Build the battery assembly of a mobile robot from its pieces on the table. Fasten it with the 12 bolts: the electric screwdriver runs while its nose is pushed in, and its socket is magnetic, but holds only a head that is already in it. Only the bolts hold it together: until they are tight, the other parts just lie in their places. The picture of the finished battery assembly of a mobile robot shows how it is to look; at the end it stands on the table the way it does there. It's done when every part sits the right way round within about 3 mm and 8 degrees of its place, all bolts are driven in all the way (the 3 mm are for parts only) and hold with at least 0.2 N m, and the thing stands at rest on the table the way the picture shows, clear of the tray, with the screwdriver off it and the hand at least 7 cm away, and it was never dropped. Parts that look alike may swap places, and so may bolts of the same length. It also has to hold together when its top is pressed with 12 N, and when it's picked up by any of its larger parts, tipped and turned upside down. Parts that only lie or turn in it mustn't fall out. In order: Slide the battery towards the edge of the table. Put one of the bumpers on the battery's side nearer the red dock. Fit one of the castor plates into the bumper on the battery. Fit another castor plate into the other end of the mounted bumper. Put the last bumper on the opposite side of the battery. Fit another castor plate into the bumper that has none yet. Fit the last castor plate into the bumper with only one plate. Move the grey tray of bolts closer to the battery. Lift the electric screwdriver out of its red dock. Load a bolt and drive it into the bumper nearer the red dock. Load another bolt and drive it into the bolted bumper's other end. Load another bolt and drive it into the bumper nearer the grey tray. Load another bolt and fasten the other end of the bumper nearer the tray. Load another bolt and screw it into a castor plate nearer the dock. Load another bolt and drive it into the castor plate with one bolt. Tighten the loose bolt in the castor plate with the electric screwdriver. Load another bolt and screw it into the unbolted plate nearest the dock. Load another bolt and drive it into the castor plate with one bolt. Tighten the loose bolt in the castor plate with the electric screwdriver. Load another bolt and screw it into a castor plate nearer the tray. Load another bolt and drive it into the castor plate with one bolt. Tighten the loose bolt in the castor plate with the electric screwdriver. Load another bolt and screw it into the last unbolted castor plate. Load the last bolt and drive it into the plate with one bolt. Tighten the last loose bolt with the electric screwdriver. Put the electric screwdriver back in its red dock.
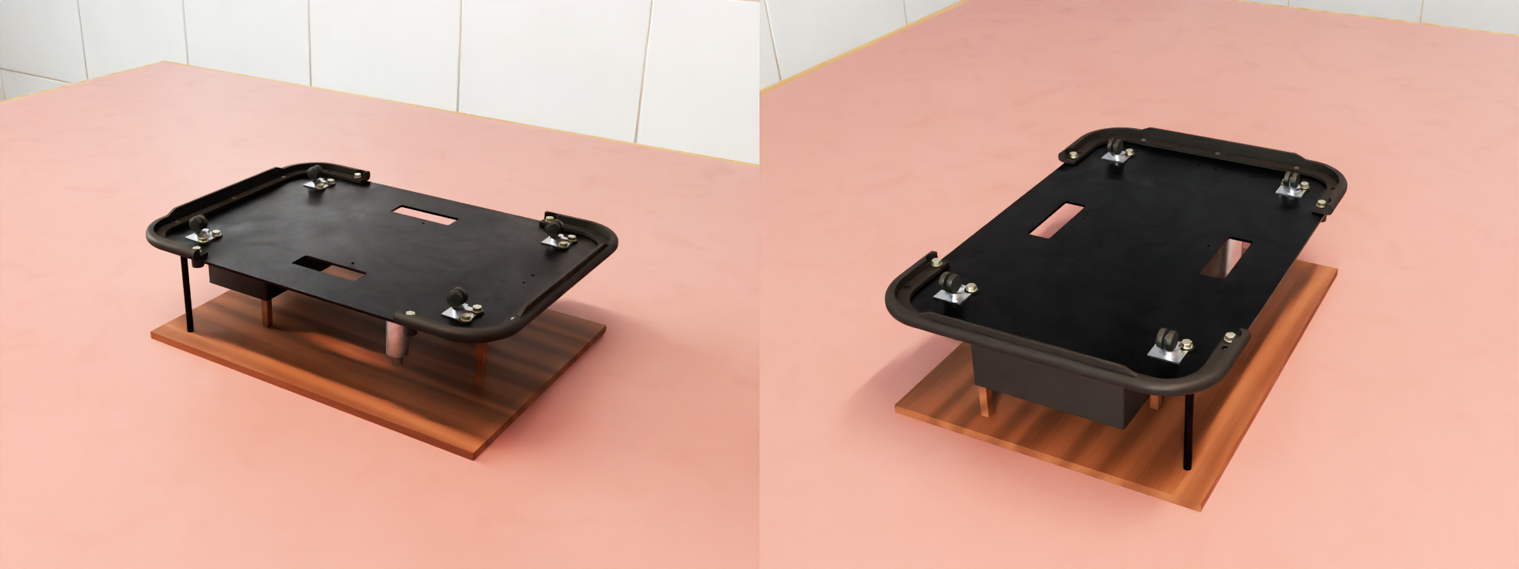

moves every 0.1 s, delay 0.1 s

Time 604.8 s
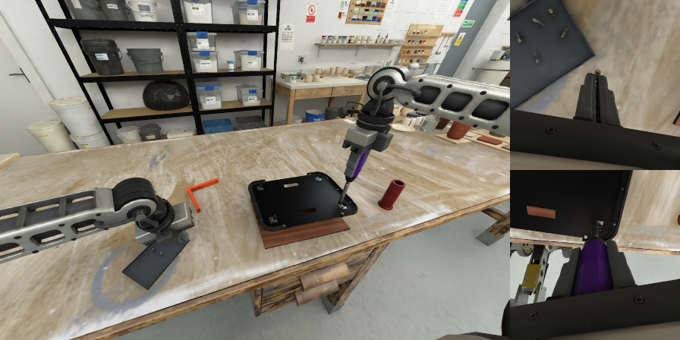C535 R573570344499600500582501558029e619523290 L460607320510595530594481528002e399545259 E480535

L513495500507517501500
R500503500 L514494500507517500500
R500504500 L513496500507517500500
R500505500 L513496501507518500500
R500505500 L513495500507518501500
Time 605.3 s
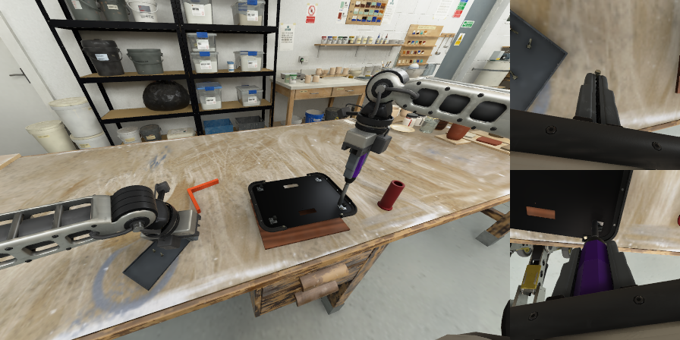C535 R573571345499600500582501558029e619524290 L467606321520591537598481493002e398545258 E480535

L513495500507517501500
L513495500507517500500
L513496500507518500500
R500504499 L513496500507518500500
L514495500507517500500e500496501
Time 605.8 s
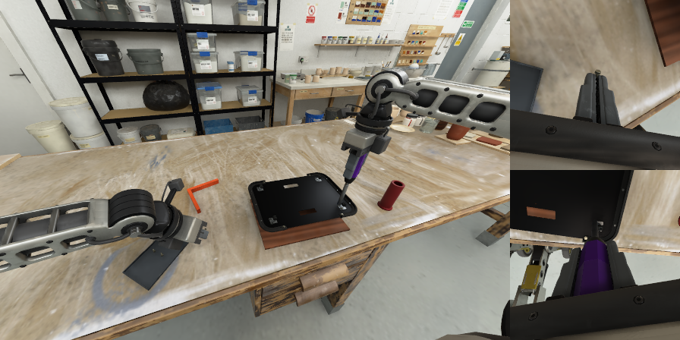C535 R572571345499600500582501558029e619524290 L474603320533585540590486458002e398545258 E480535

L514495499508517501500
L514495499508518501500
L514495499507518500500
L513495499507517500500
L513495499507517500500
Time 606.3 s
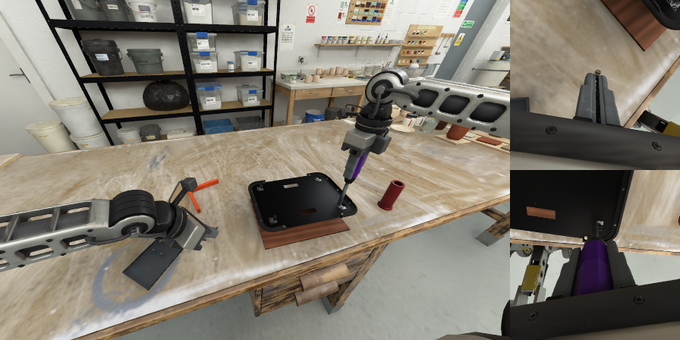C535 R572571344499600500582501558029e619524290 L482600320545580539571495430002e398543258 E480535

L511496499506515501500
L508497499504511501500
L505498500502506500500
hold
hold
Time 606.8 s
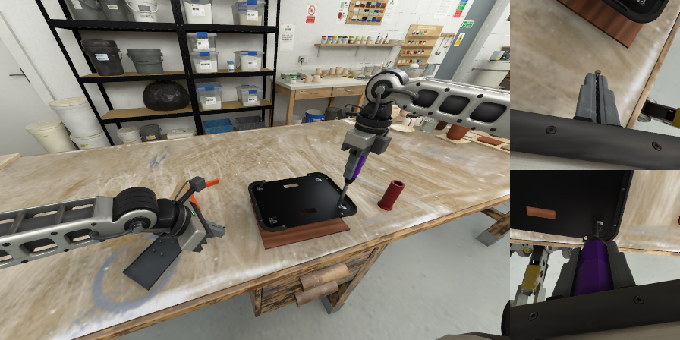C535 R572571344499600500582501558029e619524290 L485598319551578536558500418002e399543259 E480535

L500501500500500500500
hold
hold
hold
R501504500
hold
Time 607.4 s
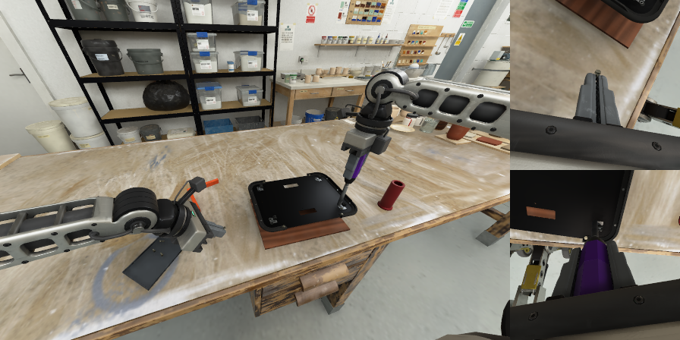C535 R572571344499600500582501558029e619524290 L485599319551578536558500418002e399543259 E480535

hold
R500504500500500499500
hold
hold
R501504500 L500500500
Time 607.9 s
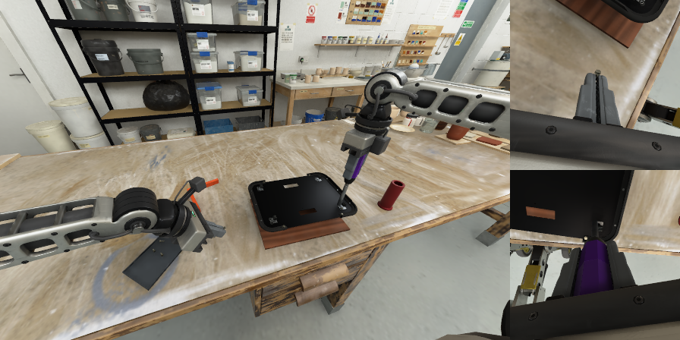C535 R572571344500600500582500558029e619524290 L485599319551578536558500418002e399543259 E480535

hold
hold
hold
hold
hold
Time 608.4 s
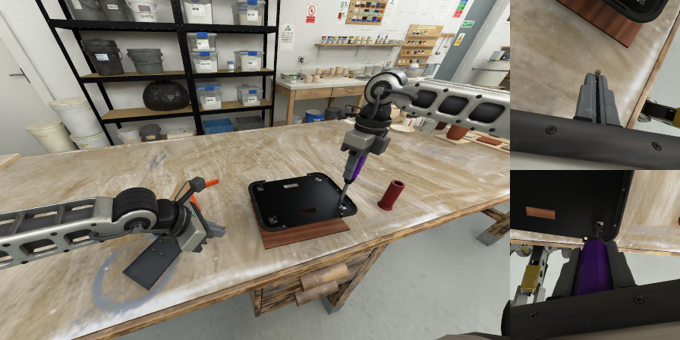C535 R572572344499600500582500558029e619524290 L485599319551578536558500418002e399543259 E480535

hold
hold
hold
hold
hold
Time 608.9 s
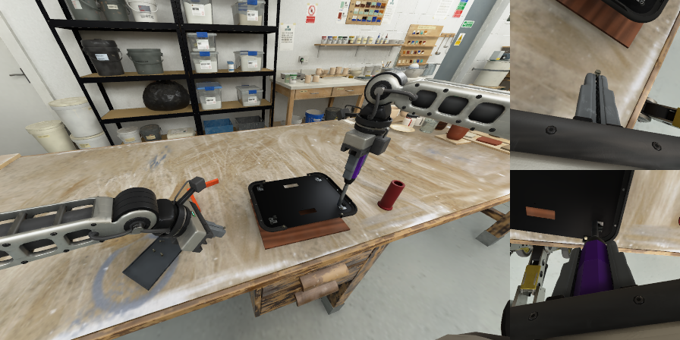C535 R572572344499600500582500558029e619524290 L485599319551578536558500418002e399543259 E480535

hold
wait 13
R501504500
R501505500
hold
R501505500
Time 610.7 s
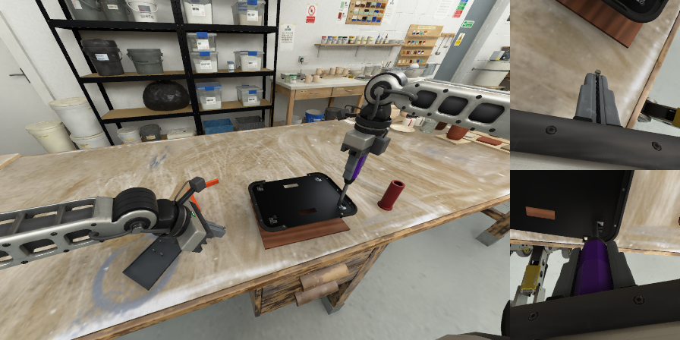C535 R572572344499600500582500558029e619524290 L485599319551578536558500418002e399543259 E480535

hold
hold
hold
hold
hold
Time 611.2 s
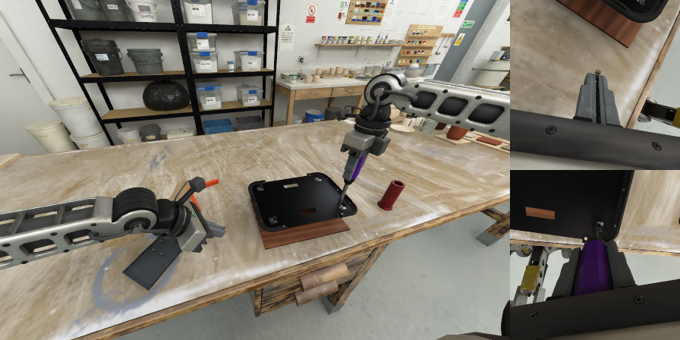C535 R572572344499600500582500558029e619524290 L485599319551578536558500418002e399543259 E480535

hold
hold
hold
hold
hold
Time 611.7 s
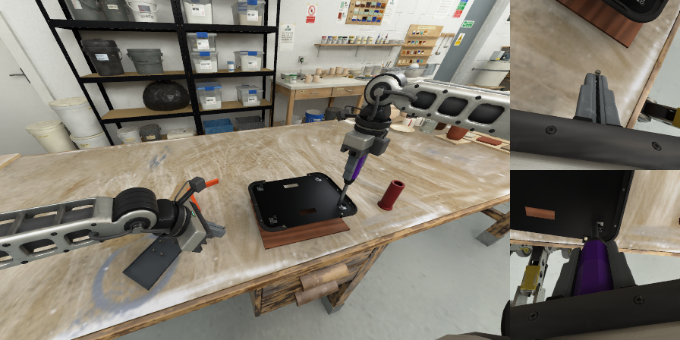C535 R572572344499600500581500558029e619524290 L485599319551578536558500418002e399543259 E480535

hold
hold
R501504500500500500500
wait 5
R500503500
R500499500
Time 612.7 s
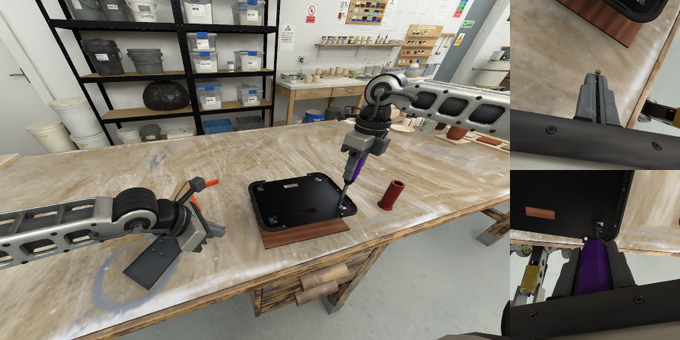C535 R572572344499600500582500558029e619524290 L485599319551578536558500418002e399543259 E480535

R500495500
R500493500
R500490499
R499492496
R499497493
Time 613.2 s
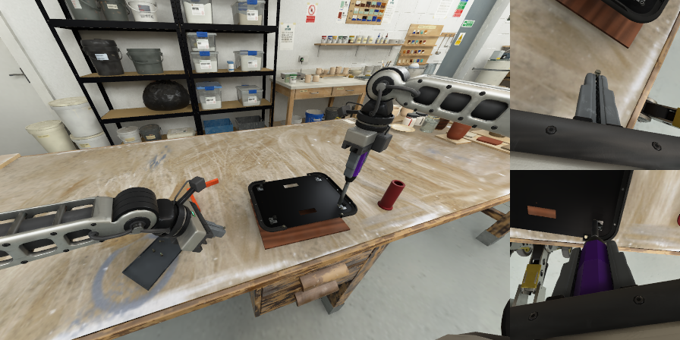C535 R572569344499600500582500558029e619523290 L485598319551578536558500418002e398543259 E480535

R502499492
R504500494
R503502497
R501503499
R500505499
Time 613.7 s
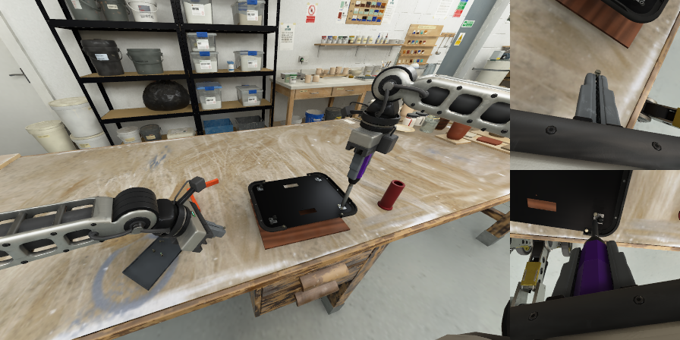C535 R573569341499600500582501558029e621525288 L485599319551578536558500418002e398543259 E480535

R500506500
R500505500
R500505501
R500505500
hold
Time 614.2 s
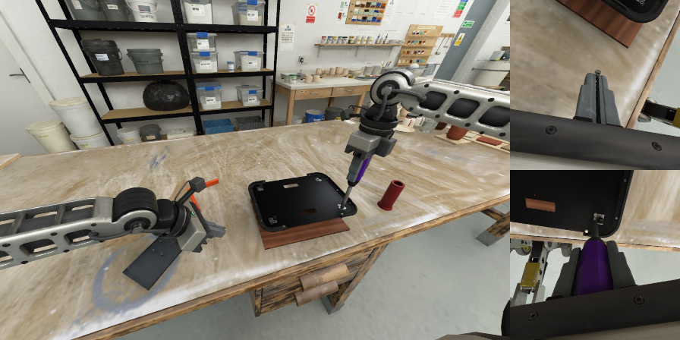C535 R573571341500600500582501558029e621525288 L485599319551578536558500418002e399543259 E480535

hold
R501504500
hold
R500505500
R500505500
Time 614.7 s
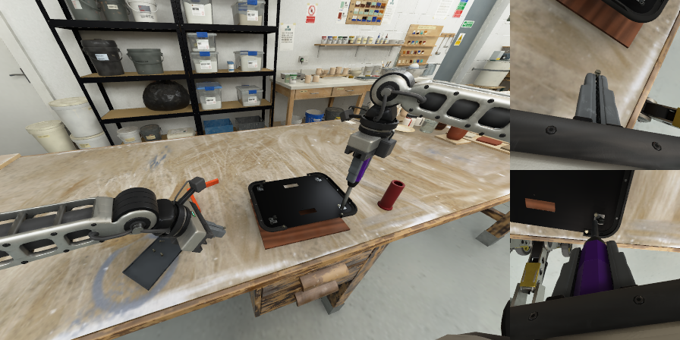C535 R573571341499600500582500558029e621526288 L485599319551578536558500418002e399543259 E480535

R500506500
hold
hold
R500505500
hold
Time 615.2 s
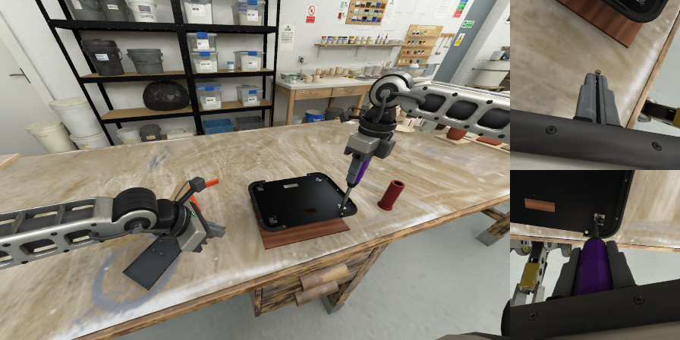C535 R573572341500600500582500558029e621526288 L485599319551578536558500418002e399543259 E480535

hold
hold
hold
hold
R500505500
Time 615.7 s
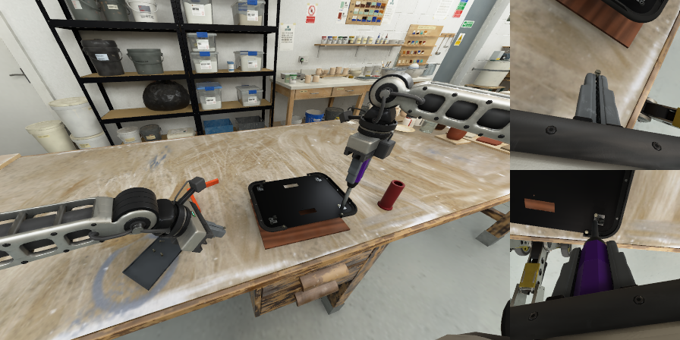C535 R573572341500600500582500558029e621526288 L485599319551578536558500418002e399543259 E480535

hold
hold
hold
hold
hold
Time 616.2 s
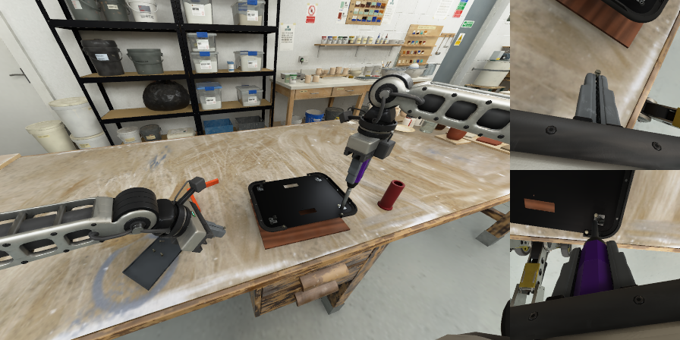C535 R573572341500600500582500558029e621526288 L485599319551578536558500418002e399543259 E480535

hold
hold
hold
hold
hold
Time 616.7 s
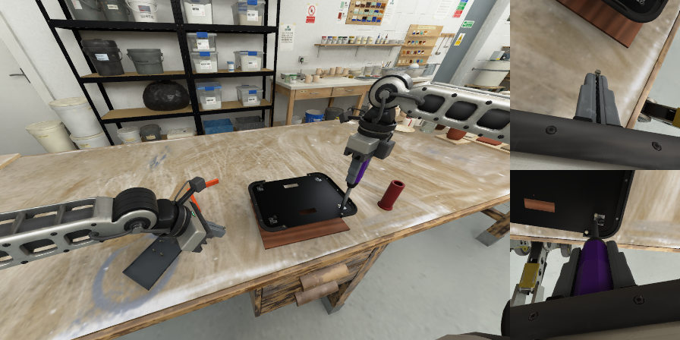C535 R573572341500600500581500559029e621526288 L485599319551578536558500418002e399543259 E480535

hold
hold
hold
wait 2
R500498500
R500492500
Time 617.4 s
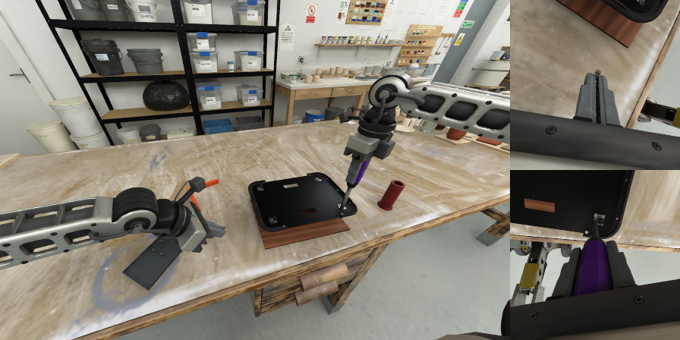C535 R573571341500600500582500558029e621526288 L485599319551578536558500418002e398543259 E480535

R500484500
R498475500
R486478499498500503500
R473484498495500507500e490485510
R462493496492500510500
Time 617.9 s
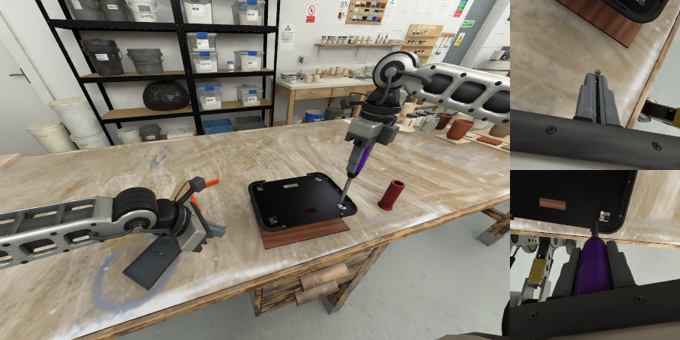C535 R567562340494600496581507558029e618521290 L485598319551578536558500418002e398543259 E480535

R456500495492500512500
R453504495492500512500
R453503495492500513500
R453503495491500513500
R454503494491500513500e484496515
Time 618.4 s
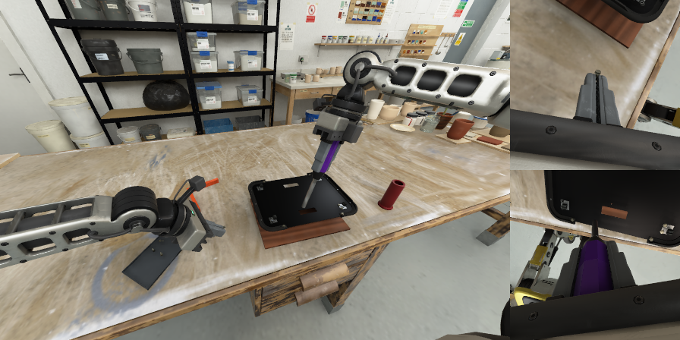C535 R540563337470593479576537554029e610517299 L485598319551578536558500418002e398543259 E480535

R454503495492500513500
R455503495492500513500
R455503495491500513500
R455503496492500512500
R459506494493500510500
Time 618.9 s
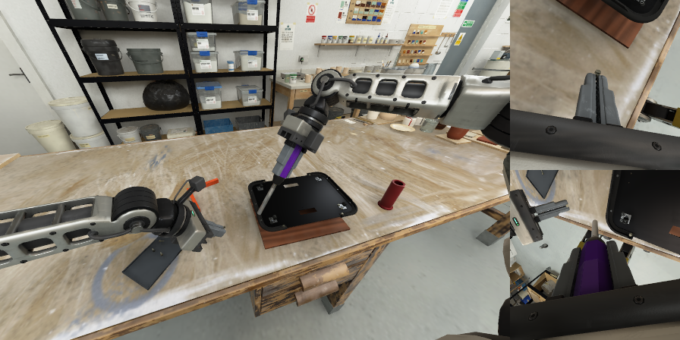C535 R517565335452581466566559547029e600518308 L485598319551578536558500418002e398543259 E480535

R466510492495501508500e486505510
R477512492497501505500 Le500497501
R486513493
R494509495
hold
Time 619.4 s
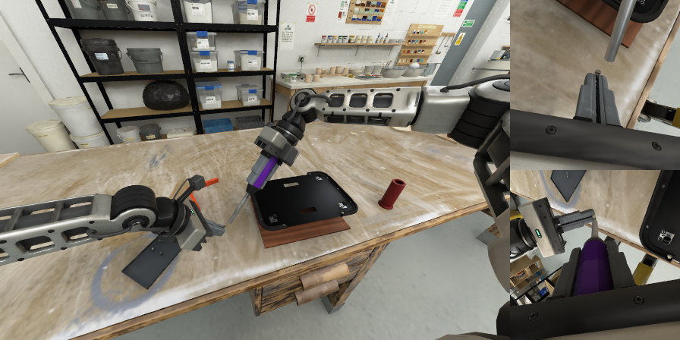C535 R506570331446575462562566543029e595520312 L485597319551578536558500418002e398541259 E480535

R500499500
hold
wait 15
R498501501
R495502503
R494503503
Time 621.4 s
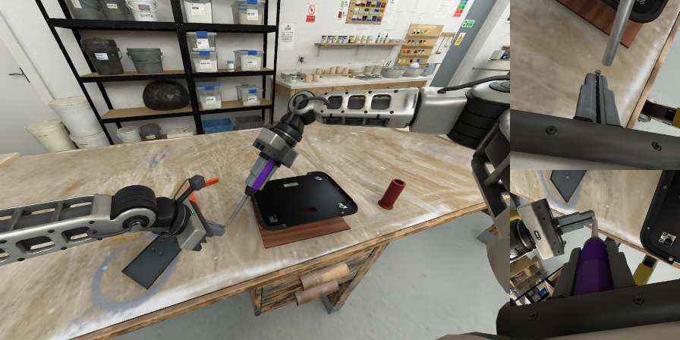C535 R505571332446575462562566543029e594520312 L485597319551578536558500418002e398541259 E480535

R495503500 L500499500
R497503499
R498503498
R497504498
R497504497 L500500500
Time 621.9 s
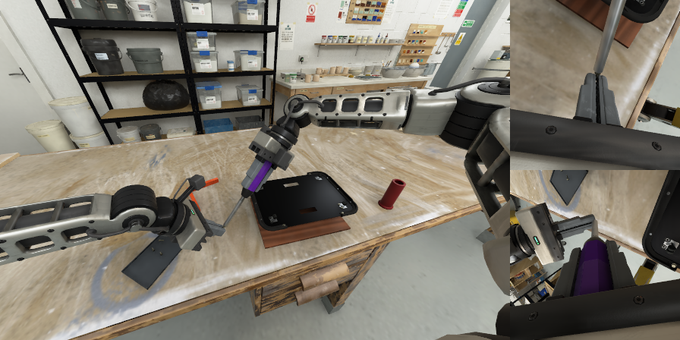C535 R503572331446575462562566543029e592521313 L485598319551578536558500418002e398541259 E480535

R496505497
R495506496
R496506496
hold
R498503497
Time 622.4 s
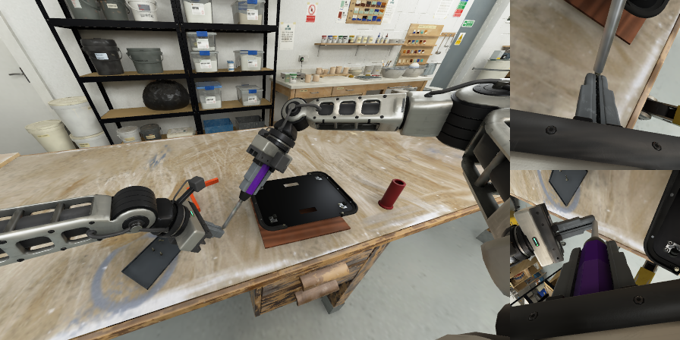C535 R502574331446575462562566543029e592521313 L484598319550579535558500419002e398541259 E480535

R497503498
hold
R499503499
R500501500
R502498501
